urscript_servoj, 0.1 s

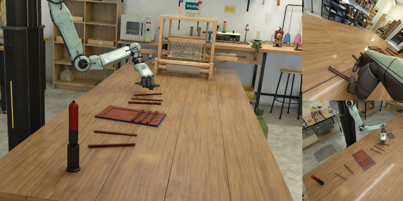R joints -41 15 94 -37 -98 82, 563 258 36, 10 10 -99, 67 -74 0, 8, tips 22 37 129, 24 76 131, 8 52 89, -13 48 80. Torso joints 611. Base. Camera 1140 -1741 566, -26 93 -28, 96 29 7
servoj([-0.7134, 0.2704, 1.6403, -0.6470, -1.7138, 1.4328])
rq_move(237)
set_thumb([0.022, 0.037, 0.129])
set_index([0.024, 0.076, 0.131])
set_middle([0.008, 0.052, 0.089])
set_ring([-0.013, 0.048, 0.080])
set_torso([0.611])
set_base([0.000, 0.000, 0.0000])

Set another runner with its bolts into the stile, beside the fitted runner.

servoj([-0.7155, 0.2648, 1.6182, -0.6447, -1.6933, 1.4496])
set_base([0.000, 0.000, 0.0001])
